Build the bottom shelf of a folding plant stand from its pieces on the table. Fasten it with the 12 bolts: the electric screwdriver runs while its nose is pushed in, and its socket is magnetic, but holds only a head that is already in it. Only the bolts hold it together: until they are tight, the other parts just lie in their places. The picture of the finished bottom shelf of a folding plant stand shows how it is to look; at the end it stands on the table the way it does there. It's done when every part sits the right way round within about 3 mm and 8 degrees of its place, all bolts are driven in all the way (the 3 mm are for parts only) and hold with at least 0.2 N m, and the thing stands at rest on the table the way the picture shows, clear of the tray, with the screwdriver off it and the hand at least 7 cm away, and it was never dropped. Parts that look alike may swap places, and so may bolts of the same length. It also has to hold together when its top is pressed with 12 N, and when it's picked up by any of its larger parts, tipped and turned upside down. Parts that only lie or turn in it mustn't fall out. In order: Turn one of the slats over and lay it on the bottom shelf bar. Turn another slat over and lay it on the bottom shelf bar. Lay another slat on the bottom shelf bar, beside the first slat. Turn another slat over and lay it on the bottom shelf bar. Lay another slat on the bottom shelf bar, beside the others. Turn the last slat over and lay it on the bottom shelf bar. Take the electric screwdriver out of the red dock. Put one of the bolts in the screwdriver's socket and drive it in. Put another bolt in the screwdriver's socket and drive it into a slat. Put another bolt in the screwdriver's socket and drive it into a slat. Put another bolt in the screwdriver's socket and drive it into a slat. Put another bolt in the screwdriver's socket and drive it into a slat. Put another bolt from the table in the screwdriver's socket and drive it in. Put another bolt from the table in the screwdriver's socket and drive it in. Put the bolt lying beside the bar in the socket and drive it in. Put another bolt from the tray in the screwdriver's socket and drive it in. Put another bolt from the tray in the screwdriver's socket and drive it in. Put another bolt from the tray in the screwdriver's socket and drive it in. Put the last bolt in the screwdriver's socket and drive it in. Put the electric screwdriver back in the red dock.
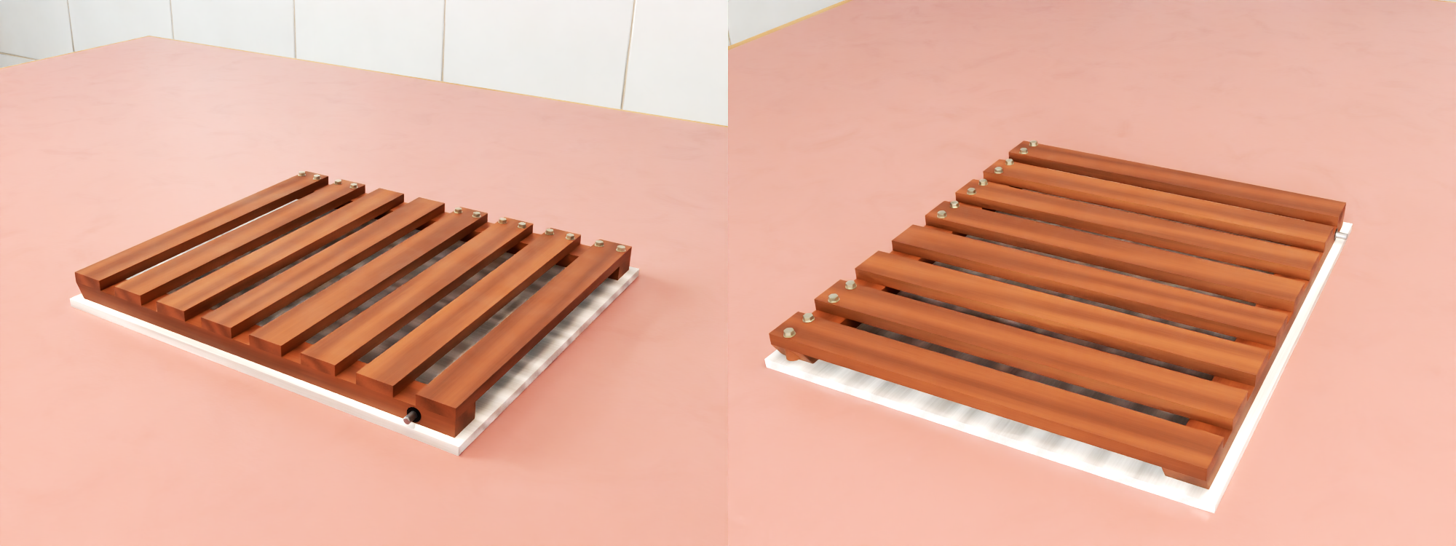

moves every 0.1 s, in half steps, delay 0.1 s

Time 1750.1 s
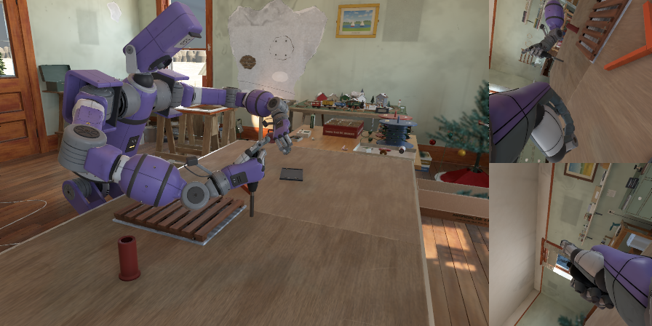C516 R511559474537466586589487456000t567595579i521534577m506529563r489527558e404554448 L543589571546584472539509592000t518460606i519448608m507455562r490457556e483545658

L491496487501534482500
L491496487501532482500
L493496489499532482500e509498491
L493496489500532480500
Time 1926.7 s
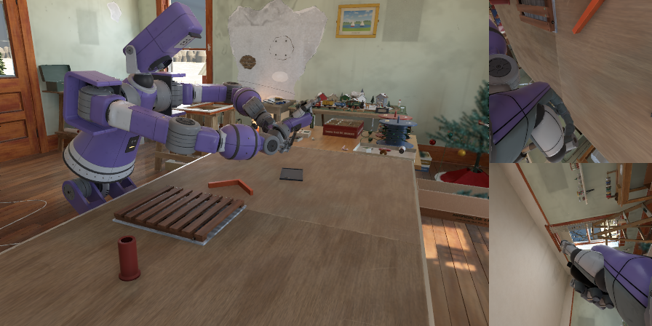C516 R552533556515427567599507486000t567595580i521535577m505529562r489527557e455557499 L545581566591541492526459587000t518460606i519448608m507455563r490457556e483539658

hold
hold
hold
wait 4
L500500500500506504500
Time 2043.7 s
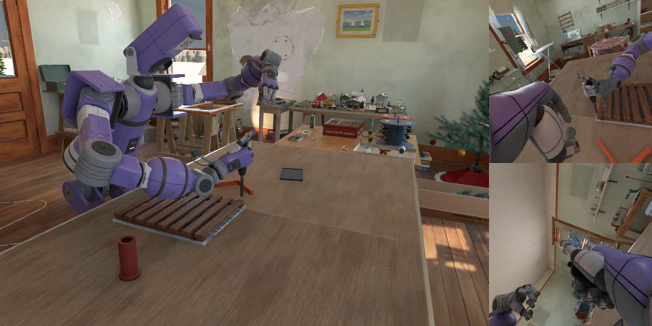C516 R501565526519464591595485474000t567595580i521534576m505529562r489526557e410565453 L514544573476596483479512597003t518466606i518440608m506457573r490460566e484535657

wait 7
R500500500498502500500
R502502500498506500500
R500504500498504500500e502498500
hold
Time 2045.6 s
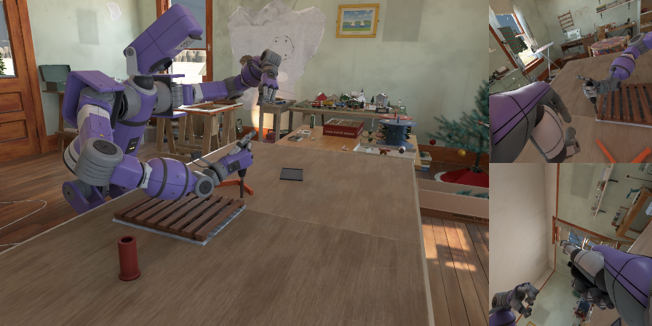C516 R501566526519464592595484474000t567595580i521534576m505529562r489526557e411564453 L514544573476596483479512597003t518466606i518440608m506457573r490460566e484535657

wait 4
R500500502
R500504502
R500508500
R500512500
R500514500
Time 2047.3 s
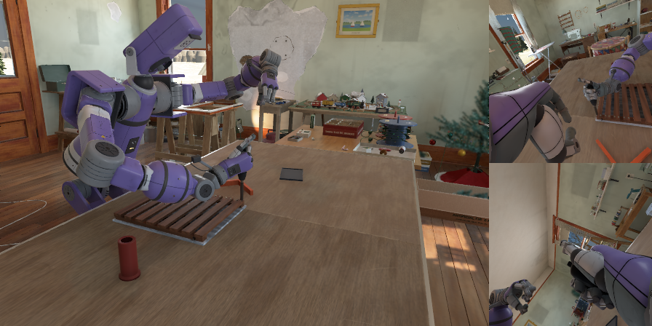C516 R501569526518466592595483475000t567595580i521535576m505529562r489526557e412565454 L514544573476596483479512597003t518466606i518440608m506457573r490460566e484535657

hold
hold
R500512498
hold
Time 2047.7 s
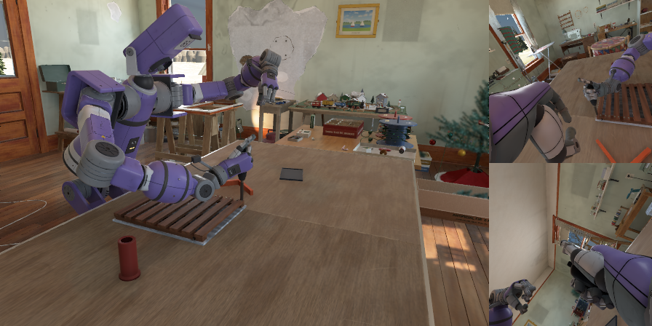C516 R501569526518466592595483475000t567595580i521535576m505529562r489526557e412565454 L514544573476596483479512597003t518466606i518440608m506457573r490460566e484535657

R502512498
R502512496
hold
R500512496
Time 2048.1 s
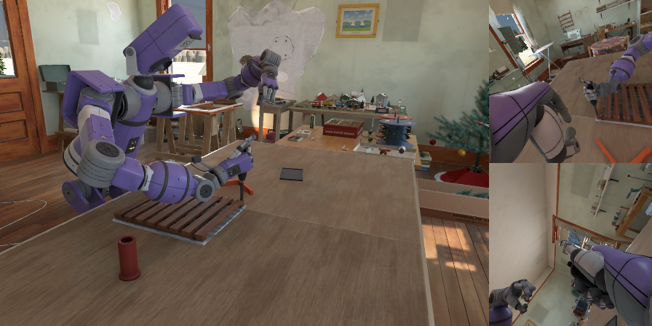C516 R501570526518466592595483475000t567595580i521535576m505529562r489526557e412566454 L514544573476596483479512597003t518466606i518440608m506457573r490460566e484535657

hold
R500512498
hold
hold
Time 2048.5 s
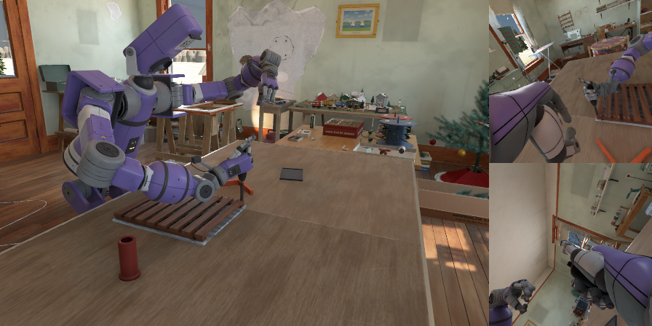C516 R501570526518466592595483475000t567595580i521535576m505529562r489526557e412566454 L514544573476596483479512597003t518466606i518440608m506457573r490460566e484535657

R500512496
hold
hold
R502512498
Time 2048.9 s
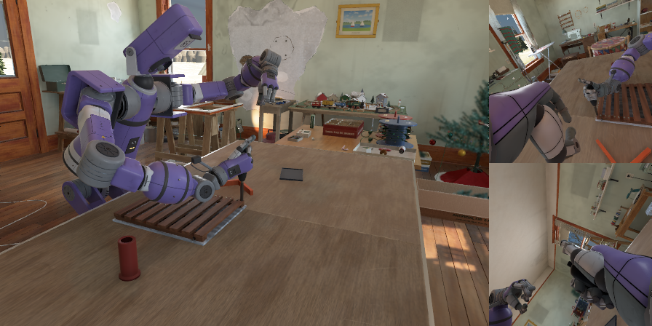C516 R501570526518466592595483475000t567595580i521535576m505529562r489526557e412566454 L514544573476596483479512597003t518466606i518440608m506457573r490460566e484535657

hold
hold
hold
R500512498
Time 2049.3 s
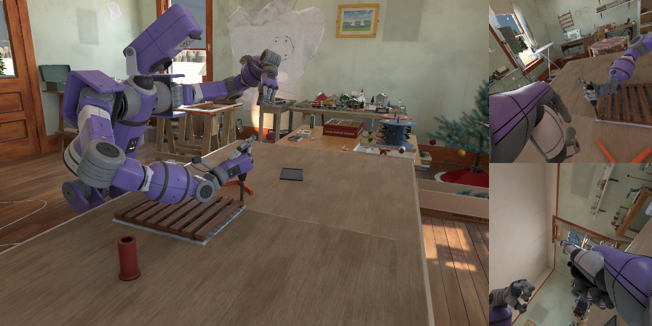C516 R501570526518466592595483475000t567595580i521535576m505529562r489526557e412566454 L514544573476596483479512597003t518466606i518440608m506457573r490460566e484535657

hold
R500512496
hold
hold
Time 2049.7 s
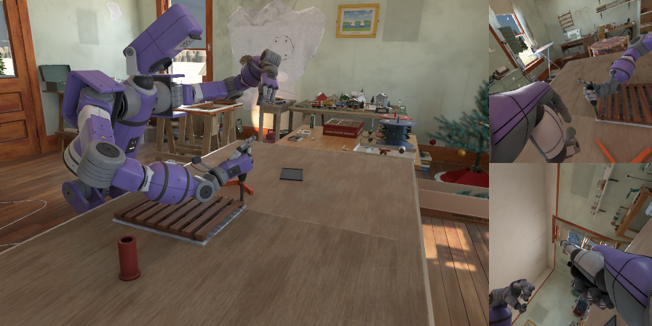C516 R501570526518466592595483475000t567595580i521535576m505529562r489526557e412566454 L514544573476596483479512597003t518466606i518440608m506457573r490460566e484535657

hold
R502512498
hold
hold
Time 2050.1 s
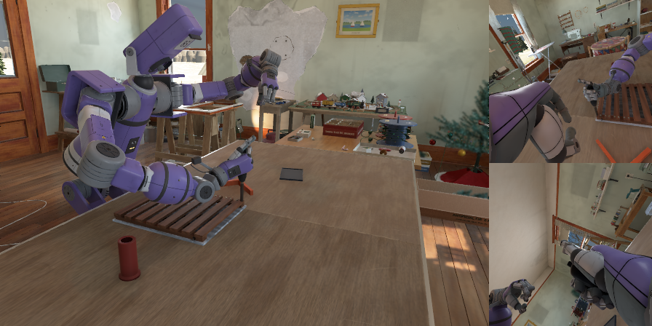C516 R501570526518466592595483475000t567595580i521535576m505529562r489526557e412566454 L514544573476596483479512597003t518466606i518440608m506457573r490460566e484535657

hold
hold
hold
hold
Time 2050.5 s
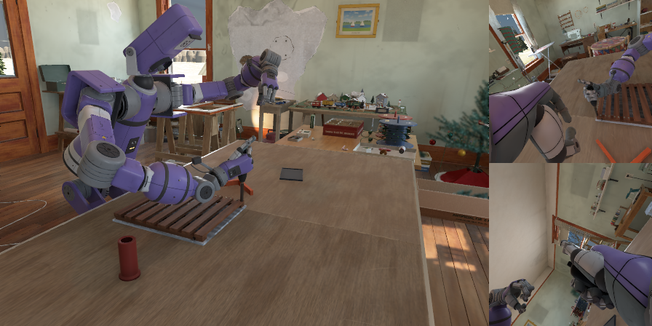C516 R501571526518466592595483475000t567595580i521535576m505529562r489526557e412566454 L514544573476596483479512597003t518466606i518440608m506457573r490460566e484535657

R500510496r500502498
hold
hold
hold
hold
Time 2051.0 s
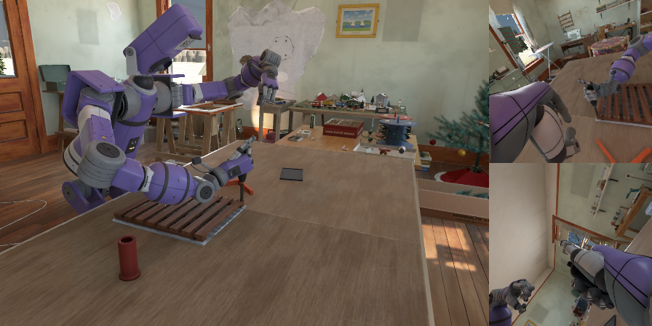C516 R501571526518466592595483475000t567595579i521535576m505529562r489526557e412566454 L514544573476596483479512597003t518466606i518440608m506457573r490460566e484535657

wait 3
R500506498502498502500
R498502498502496502500
R498500498502496500500
R498500498502496500500
hold
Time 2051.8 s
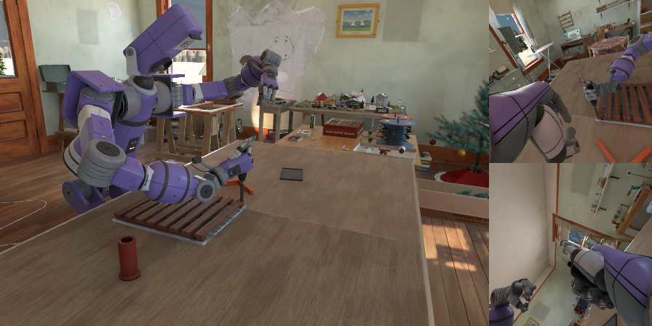C516 R501570526516465592596484477000t567595579i521535576m505529562r489526557e412565454 L514544573476596483479512597003t518466606i518440608m506457573r490460566e484535657

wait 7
R500502498
R500498498
R500494498
hold
hold
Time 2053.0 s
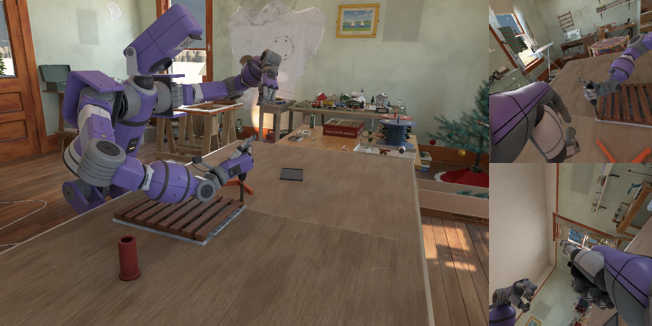C516 R501569526516465592596484478000t567595580i521535576m505529562r489526557e412565454 L515544573476596483479512597003t518466606i518440608m506457573r490460566e484535657

hold
hold
hold
hold
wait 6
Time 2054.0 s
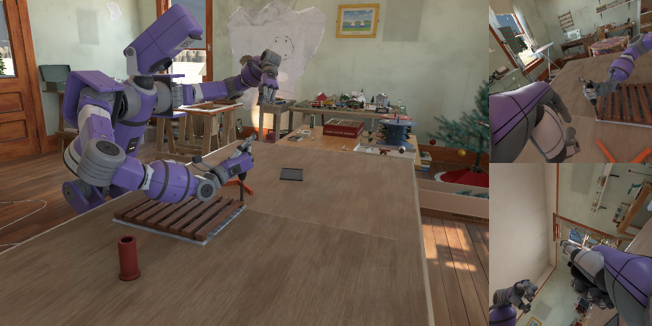C516 R501569526516464592596484478000t567595580i521535576m505529562r489526557e412565454 L514544573476596483479512597003t518466606i518440608m506457573r490460566e484535657

hold
hold
hold
hold
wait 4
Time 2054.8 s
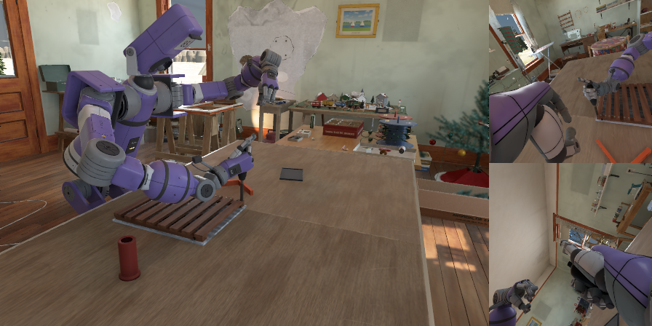C516 R501569526516464592596484478000t567595580i521535576m505529562r489526557e412565454 L514544573476596483479512597003t518466606i518440608m506457573r490460566e484535657

hold
hold
hold
hold
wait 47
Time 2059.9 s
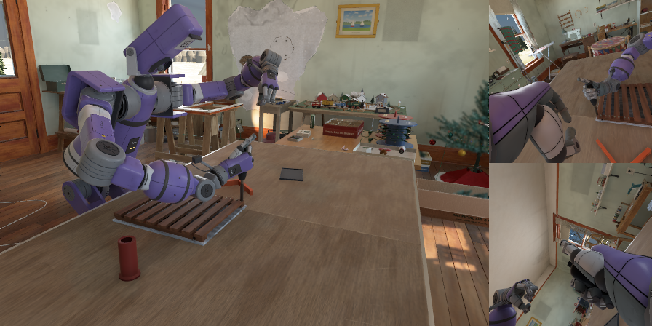C516 R501569526516464592596484478000t567595580i521535576m505529562r489526557e412565454 L514544573476596483479512597003t518466606i518440608m506457573r490460566e484535657

hold
hold
hold
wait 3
R500498502 L498502498498500500500
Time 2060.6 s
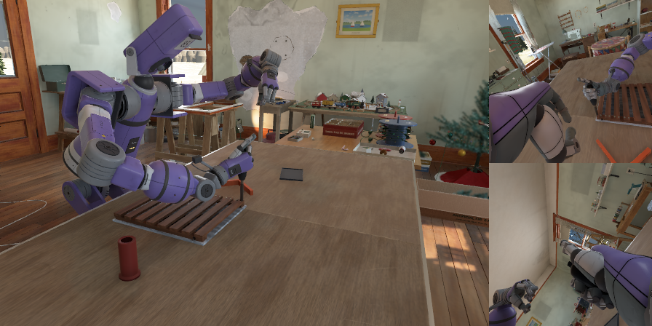C516 R501569526516464592596484478000t567595580i521535576m505529562r489526557e412565454 L514544573476596483479512597003t518466606i518440608m506457573r490460566e484535657

R500494502 L493510489496502502500
R500488500 L485520481492504503500
R500480498 L475538464485508507500
R500474500 L466554451479512508500
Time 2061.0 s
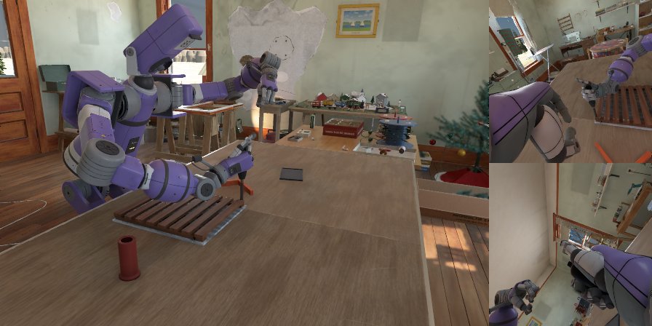C516 R501568526516464592596484478000t567595580i521535576m505529562r489526557e412564453 L513545571475595481480514597003t518466606i518440608m506457573r490460566e484536658

R500470500 L458566443475514510500
R498472496 L456568440473514510500
R493474489 L457568438473516512500e505538490
R490476479 L459566439473516512500
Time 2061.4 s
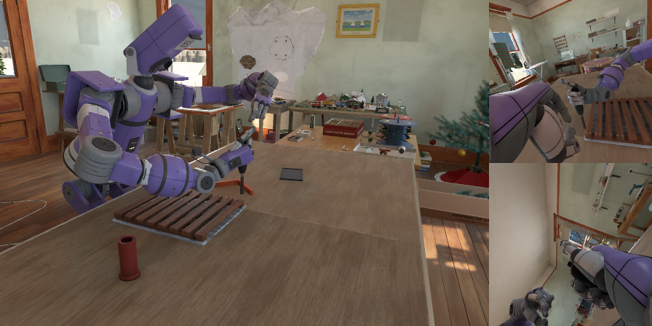C516 R501562525516464592596484478000t567595580i521535576m505529562r489526557e411562452 L504559558466588468488530595003t518466606i518440608m506457573r490460566e484544658

R485476467 L459568437473514512500
R481480458 L457566436473514510500
R479482456e471472484 L457564438473514510500
R479482458 L457566436473516512500
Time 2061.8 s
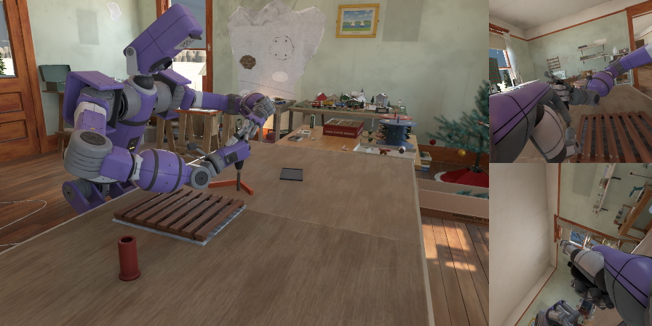C516 R497557519516465592596484477000t567595580i521535576m505529562r489526557e405558449 L495573545454577456496547588003t518466606i518440608m506457573r490460566e486554652

R483484467 L459564437475516512500
R488486475 L457566434475514510500
R491490483 L459564439475514510500e483592434
R495494490 L464556445477512508500e473592434
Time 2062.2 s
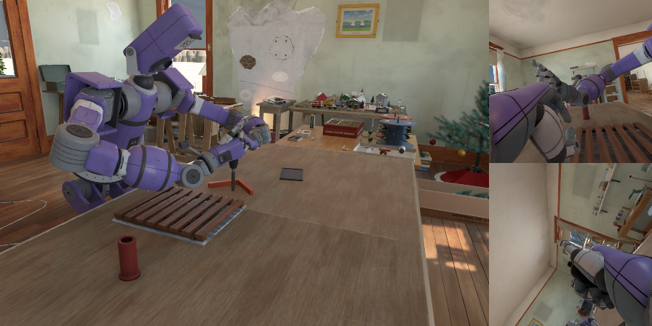C516 R494554511516465592596484477000t567595580i521535576m505529562r489526557e400553446 L485586530443564448501563577003t518466606i518440608m506457573r490460566e486572640

L473542458483508507500
L484526473490506503500
L493510489496502502500
L498504498
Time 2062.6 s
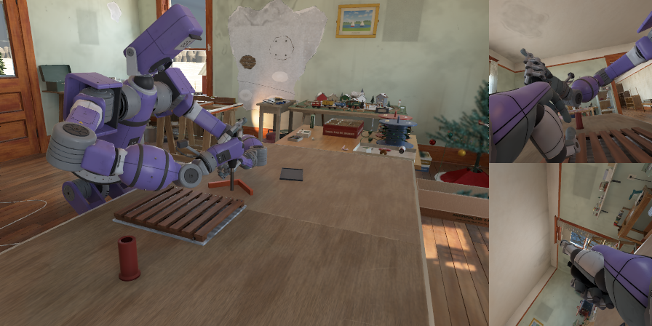C516 R493554510516464592596484478000t567595580i521535576m505529562r489526557e399553446 L479595521436554445502573568003t518466606i518440608m506457573r490460566e482586629

hold
L500500500
hold
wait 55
B499498500
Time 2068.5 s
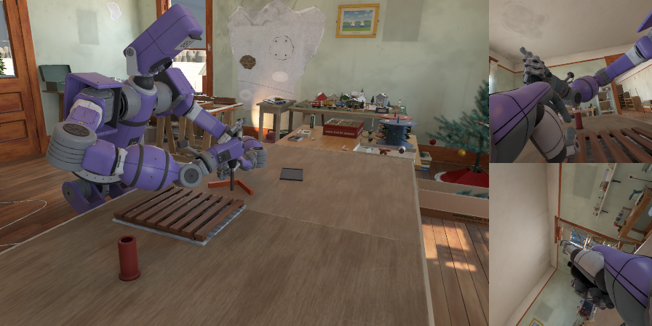C516 R493554510516464592596484478000t567595580i521535576m505529562r489526557e399553446 L479596520436553445502573568003t518466606i518440608m506457573r490460566e482587628

B496493500
B493488500
B490483500
B487478500
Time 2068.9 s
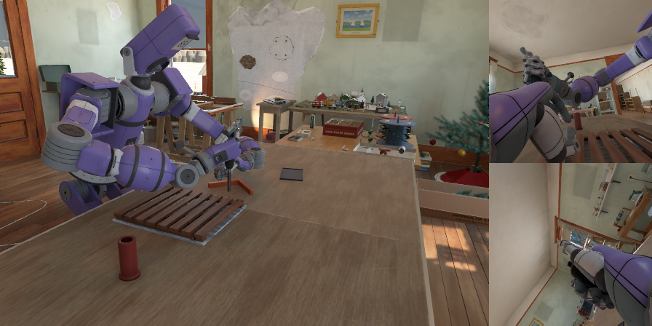C516 R491554508516465592596484478000t567595580i521535576m505529562r489526557e396553444 L476596519436553445502573568003t518466606i518440608m506457573r490460566e479587627

B484474500
B483471500
B481467500
B480465500
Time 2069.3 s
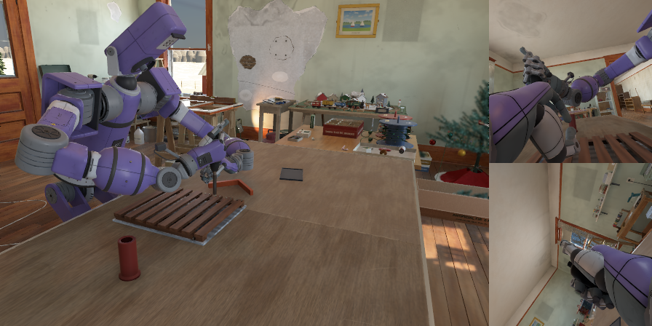C516 R479554500516465592596484478000t567595580i521535576m505529562r489526557e386553437 L464596511436553445502573568003t518466606i518440608m506457573r490460566e469587620

B479464500
B478463501
B478463501
B478463500
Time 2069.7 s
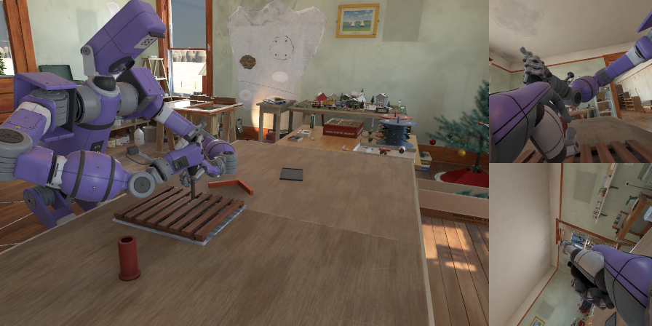C516 R464554490515465592596484478000t567595580i521535576m505529562r489526557e372553427 L450596500436553445502573568003t518466606i518440608m506457573r490460566e454587609

B480465500
B481468500
B483471500
B484474500
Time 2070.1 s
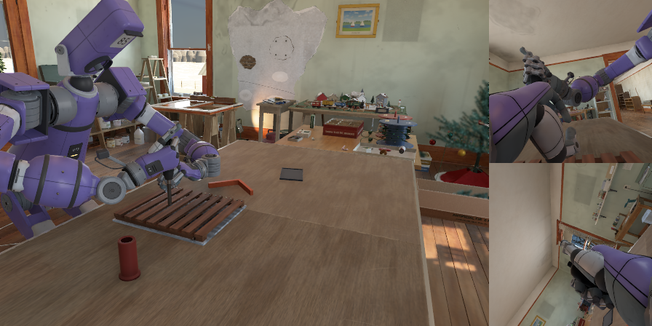C516 R450554480516464592596484478000t567595580i521535576m505529562r489526557e357553417 L435596490436553445502573568003t518466606i518440608m506457573r490460566e440587599

B487477500
B490482500
B493487500
B495492500
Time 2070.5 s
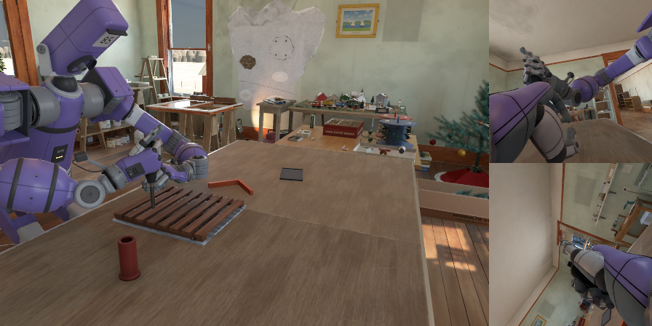C516 R442553474515464592596484478000t567595580i521535576m505529562r489526557e348553410 L427596485436553445502573568003t518466606i518440608m506457573r490460566e430587593

hold
hold
hold
hold
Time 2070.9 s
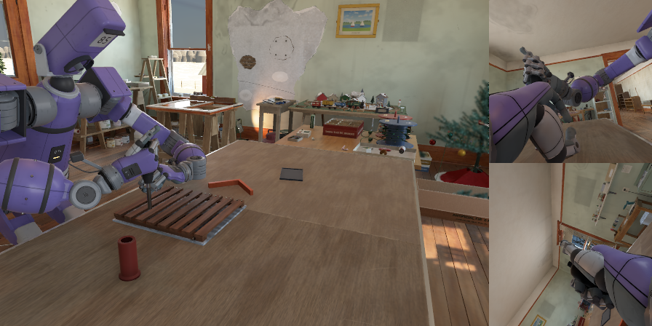C516 R440554473516464592596484478000t567595580i521535576m505529562r489526557e346553409 L425596484436553445502573568003t518466606i518440608m506457573r490460566e428587591

hold
hold
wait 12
R500492500 L500496500
R500480498 L500490500
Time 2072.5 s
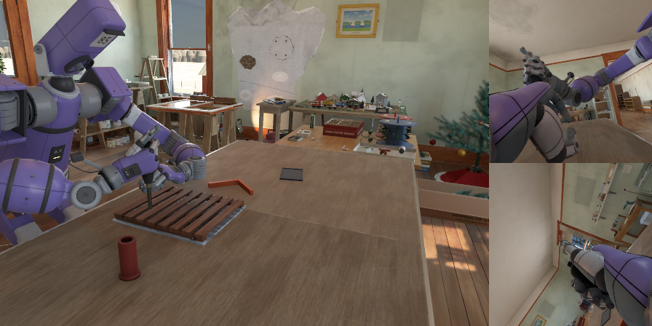C516 R440554473515464592596484478000t567595580i521535576m505529562r489526557e346553409 L425596484436553445502573568003t518466606i518440608m506457573r490460566e428587591

R499468482498502500500 L500478500
R500460452498508500500 L498464500
R500460424500512500500 L498448498
R497466408500514500500 L496436498
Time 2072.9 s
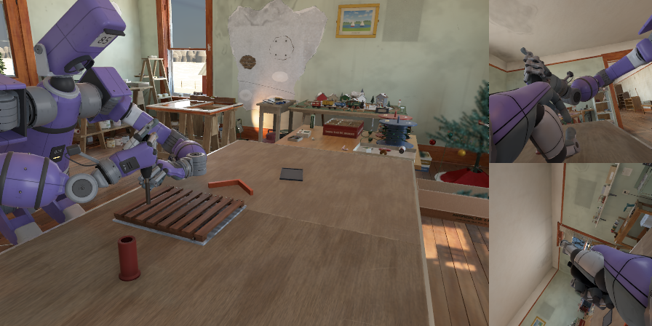C516 R440548468518465592596484476000t567595580i521535576m505529562r489526557e343550408 L425591484436553445502573568003t518466606i518440608m506457573r490460566e429585592

R497472406498514500500 L496430498e520468506
R497470404498514500500 L496430498
R497474408500514500500 L496430498
R497482409500514500500 L496428500500502500500
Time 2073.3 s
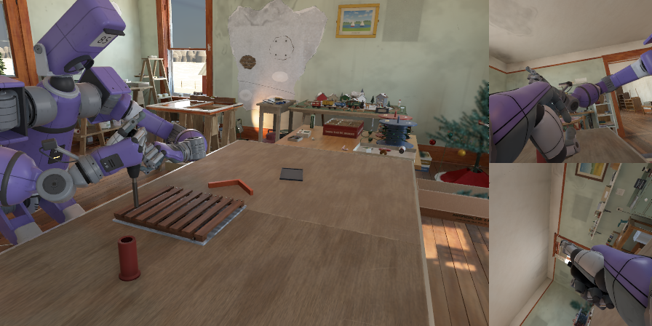C516 R440542451526465590593484467000t567595580i521535576m505529562r489526557e335545407 L425579483436553445502573568003t518466606i518440608m506457573r490460566e433579593

R498502428500512500500 L496430500e520466500
R498528450e502502500 L498438502
R500544474500504500500 L498450502498500500500
R503540492 L498468500
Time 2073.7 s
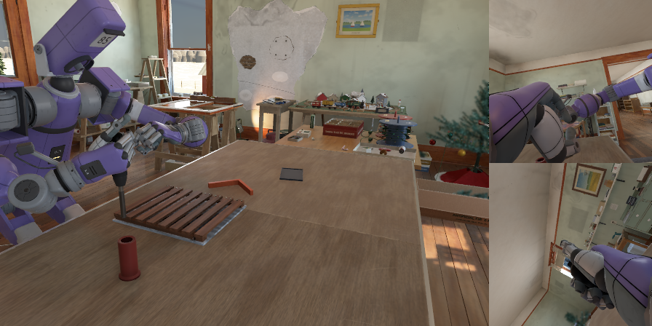C516 R440542432534465587590484458000t567595580i521535576m505529562r489526557e332545406 L424562483436554446503573568003t518466606i518440608m506457573r490460566e437572593

R502530500 L498484500
L500492500
hold
L500500500
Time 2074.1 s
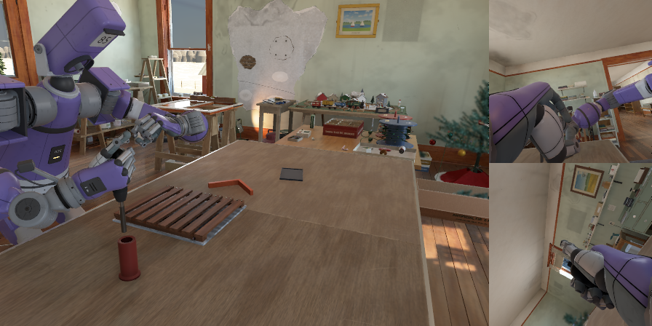C516 R440548431535464587589484458000t567595580i521535576m505529562r489526557e334547407 L424557483436553445503573568003t518466606i518440608m506457573r490460566e438570593

hold
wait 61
R502504500498500500500
R504512500
R506524502
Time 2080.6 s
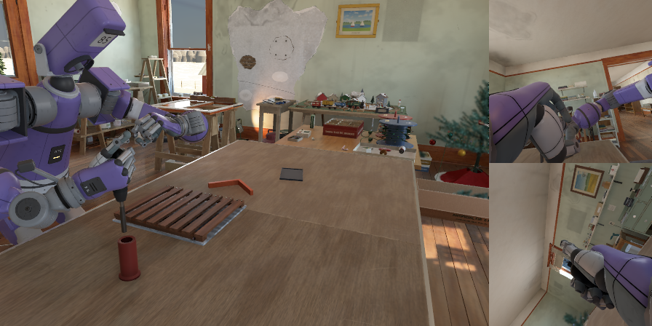C516 R440549431535465587589484458000t567595580i521535576m505529562r489526557e334547407 L424557483436553445503573568003t518466606i518440608m506457573r490460566e438570593

R504534502
R502544500498500502500
R502548500
R500552500
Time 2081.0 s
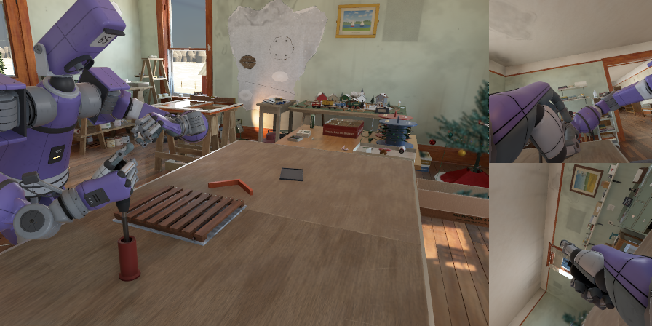C516 R441556431535465587589484458000t567595580i521535576m505529562r489526557e336550407 L424557483436553445503573568003t518466606i518440608m506457573r490460566e438570593

R500552500
R500546500e522516506
R500538498
R502522500
